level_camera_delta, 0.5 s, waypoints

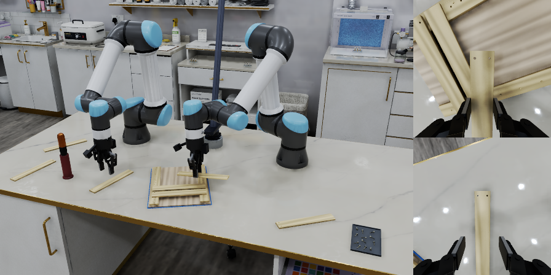R -445 825 1534, 0 100 -1, -79 0 61, 57. L -53 824 1497, 5 99 -11, 33 9 94, 36. Camera 905, -1 41 91, 100 2 0

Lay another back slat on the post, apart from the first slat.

R500501500501500500500 L405510510496458510494
